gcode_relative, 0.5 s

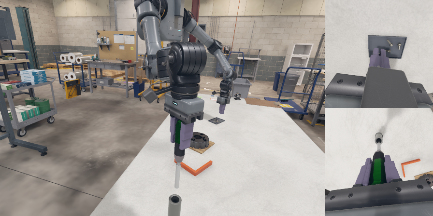R 397 -687 311, 0 0 -100, -86 51 0, 28. L 400 259 76, 0 0 -100, -53 -85 0, 4. Base. Camera 525 -1080 549, -40 85 -34, 90 43 4

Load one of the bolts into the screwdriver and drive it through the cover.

T1 G91 G1 X0.9 Y-2.2 Z3.2 A-1.0 B-0.2 C0.5 S0.3
T2 G91 G1 X3.4 Y-5.7 Z0.5 A-0.3 B0.5 C1.0 S0.2
